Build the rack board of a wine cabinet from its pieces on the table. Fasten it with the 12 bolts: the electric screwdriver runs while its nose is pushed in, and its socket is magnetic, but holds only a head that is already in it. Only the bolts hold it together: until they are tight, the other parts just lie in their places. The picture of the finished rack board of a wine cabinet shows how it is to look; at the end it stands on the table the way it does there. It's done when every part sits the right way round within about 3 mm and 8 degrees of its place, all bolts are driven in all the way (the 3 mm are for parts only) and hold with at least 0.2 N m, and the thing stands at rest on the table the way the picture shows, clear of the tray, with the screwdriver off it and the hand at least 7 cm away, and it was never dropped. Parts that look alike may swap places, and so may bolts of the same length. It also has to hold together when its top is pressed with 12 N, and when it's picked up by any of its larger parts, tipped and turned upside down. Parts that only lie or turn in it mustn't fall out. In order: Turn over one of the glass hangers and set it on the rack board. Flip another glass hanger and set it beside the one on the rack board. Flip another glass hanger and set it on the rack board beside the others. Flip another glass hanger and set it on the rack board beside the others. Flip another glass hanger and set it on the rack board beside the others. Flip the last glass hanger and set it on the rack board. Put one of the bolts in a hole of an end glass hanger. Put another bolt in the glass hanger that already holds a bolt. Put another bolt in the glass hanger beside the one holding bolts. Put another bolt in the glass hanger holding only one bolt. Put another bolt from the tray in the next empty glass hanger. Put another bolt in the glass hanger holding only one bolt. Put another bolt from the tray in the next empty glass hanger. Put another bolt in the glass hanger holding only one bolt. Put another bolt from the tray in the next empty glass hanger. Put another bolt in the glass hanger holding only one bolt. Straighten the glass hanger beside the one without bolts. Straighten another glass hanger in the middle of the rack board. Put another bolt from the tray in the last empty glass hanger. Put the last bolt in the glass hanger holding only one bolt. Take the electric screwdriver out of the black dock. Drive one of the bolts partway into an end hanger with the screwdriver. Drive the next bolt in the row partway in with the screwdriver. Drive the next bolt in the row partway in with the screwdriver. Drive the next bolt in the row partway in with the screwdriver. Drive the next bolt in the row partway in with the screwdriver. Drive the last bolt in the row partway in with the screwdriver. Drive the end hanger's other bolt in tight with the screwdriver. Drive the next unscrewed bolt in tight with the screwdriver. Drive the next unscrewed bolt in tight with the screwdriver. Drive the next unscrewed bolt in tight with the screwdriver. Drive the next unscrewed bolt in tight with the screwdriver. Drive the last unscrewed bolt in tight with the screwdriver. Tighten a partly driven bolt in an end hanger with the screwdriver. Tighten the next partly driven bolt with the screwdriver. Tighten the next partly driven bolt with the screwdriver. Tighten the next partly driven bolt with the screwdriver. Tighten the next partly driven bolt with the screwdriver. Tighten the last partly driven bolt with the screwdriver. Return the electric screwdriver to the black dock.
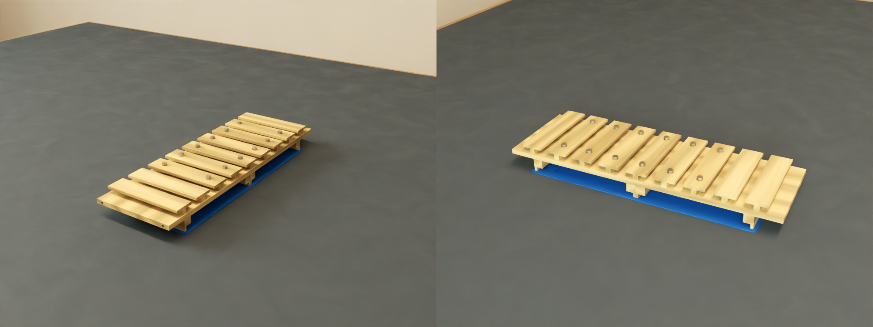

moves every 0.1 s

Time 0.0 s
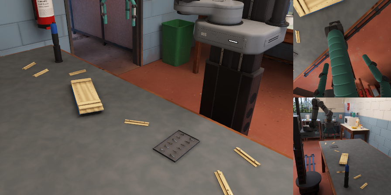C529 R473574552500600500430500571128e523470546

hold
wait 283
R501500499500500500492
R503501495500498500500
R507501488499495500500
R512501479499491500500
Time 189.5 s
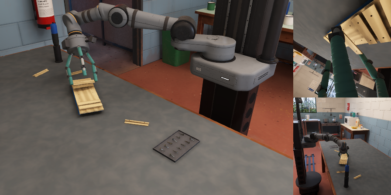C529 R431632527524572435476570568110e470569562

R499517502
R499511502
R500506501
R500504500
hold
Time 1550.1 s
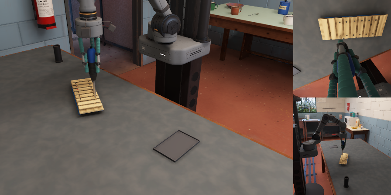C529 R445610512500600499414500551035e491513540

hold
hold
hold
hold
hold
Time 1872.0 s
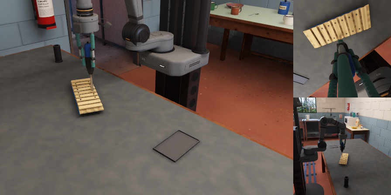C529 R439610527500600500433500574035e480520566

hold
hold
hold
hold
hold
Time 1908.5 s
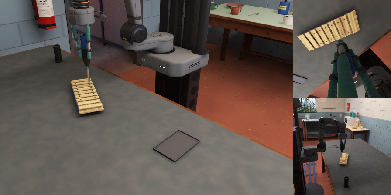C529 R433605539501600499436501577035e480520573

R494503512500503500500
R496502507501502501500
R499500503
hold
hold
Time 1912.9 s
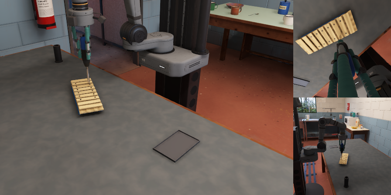C529 R432607542501600500442501582035e480520574

R504503499500506501500
R503501500499504500500
hold
R500499500500500500500
hold
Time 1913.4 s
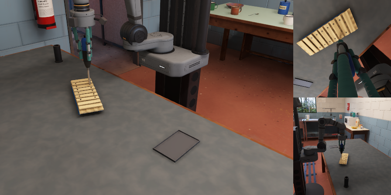C529 R433608542501600499446501584035e481520574

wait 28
R500499501
hold
R500499501
R500499501
hold
hold
R500499500
hold
hold
hold
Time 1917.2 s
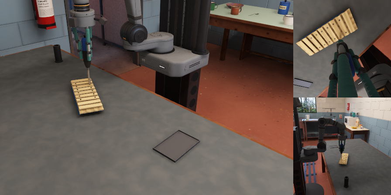C529 R433608542500600499446501584035e481520574

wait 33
R500501500e500505501
R500503500
R500502500
hold
hold
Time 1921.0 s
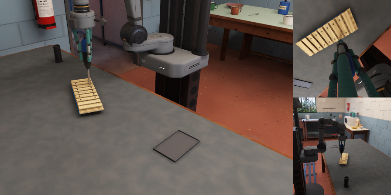C529 R433610542501600499446501584035e481521574

hold
hold
hold
hold
hold
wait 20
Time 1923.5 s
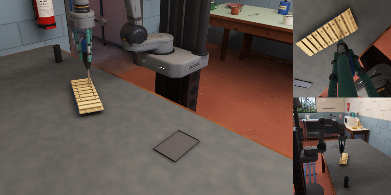C529 R433610542501600499446501584035e481521574

R500499500
R500501500
R500503500
R500505500
R500505500
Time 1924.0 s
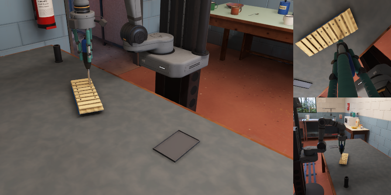C529 R433610542501600499446501584035e480521574

R500503500
hold
R500503500
R500504500
hold
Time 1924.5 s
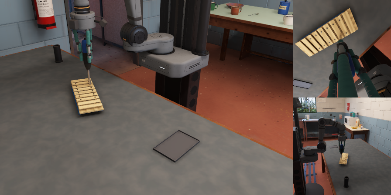C529 R433611542501600499446501584035e480521574

hold
hold
R500504500
hold
hold
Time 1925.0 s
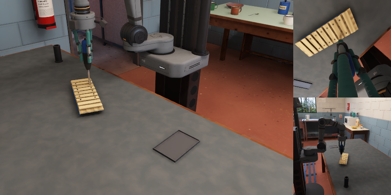C529 R433611542500600499446501584035e480521574

hold
R500504500
hold
hold
hold
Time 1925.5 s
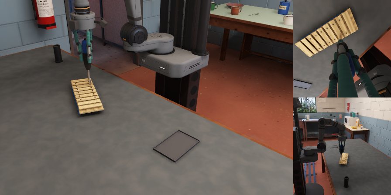C529 R433611542501600499446501584035e480521574

R500504500
hold
hold
R499504500
hold
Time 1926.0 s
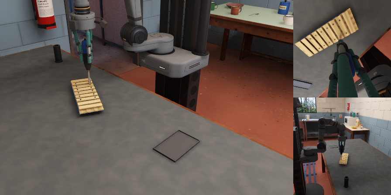C529 R433611542501600499446501584035e480521573

hold
hold
hold
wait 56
R500504500500497500500
R500503500500494500500
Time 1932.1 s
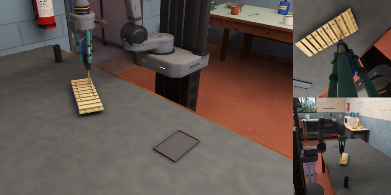C529 R433611542501600499445501583035e480521574

R500491500500494500500
R500476501
R500476501
R500485500
R498497502500501500500
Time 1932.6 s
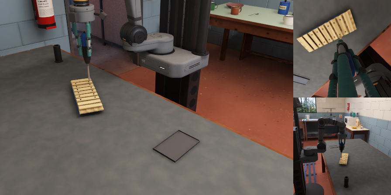C529 R433603542500600499440501580035e481521575

R496502507500502500500
R494504513500503501500
R492505516500504501500
R492505515501504500500
R492503512501503500500
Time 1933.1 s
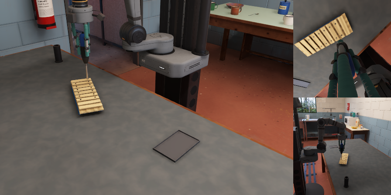C529 R430606548500600500445500583035e480521577

R495501507
R499500503500501501500
hold
hold
hold
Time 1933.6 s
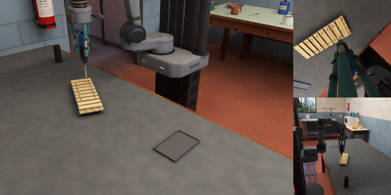C529 R428606550499600500446500584035e480521578

hold
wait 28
R500499500500499500500
R500500500500497500500
R501500500500494500500
R503501500500489500500
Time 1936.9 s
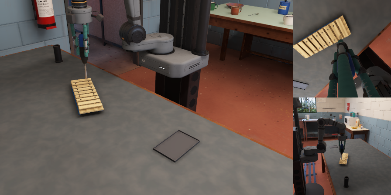C529 R428607550499600500443500582035e480521578

R504501499500485500500
R504502499500484499500
R504502499499485499500
R503501499499488500500
R502500499500490500500
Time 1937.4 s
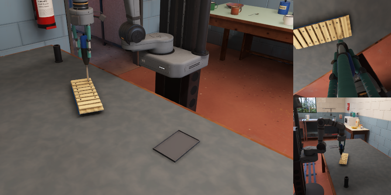C529 R430608549500600499423500564035e480521579

hold
R500499500500498500500
hold
hold
hold
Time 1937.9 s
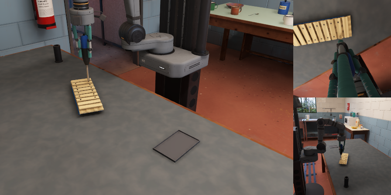C529 R431608549500600499420500559035e480521580

hold
hold
hold
hold
hold
hold
hold
hold
hold
hold
hold
hold
hold
hold
hold
hold
hold
hold
hold
hold
hold
hold
hold
hold
hold
hold
hold
R500499501
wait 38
R500500500e501505500
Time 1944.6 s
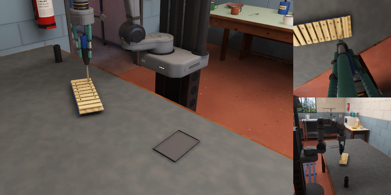C529 R431608550500600499420500559035e480521580

R500503500
R500503500
hold
hold
R500499500
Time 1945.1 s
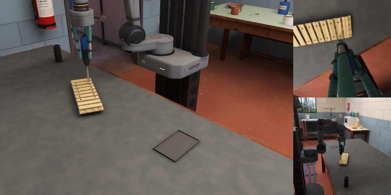C529 R431609549500600499420501559035e480522579

hold
hold
hold
hold
hold
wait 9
